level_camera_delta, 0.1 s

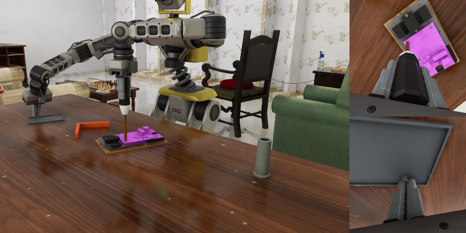R -619 411 1422, -29 91 29, -71 0 -70, 2. L -167 242 1092, 0 100 0, 32 0 95, 34. Base. Camera 1194, 0 28 96, 100 -2 0

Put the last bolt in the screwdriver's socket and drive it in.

R509484496499500497498 L500501500500500500467 B500500500
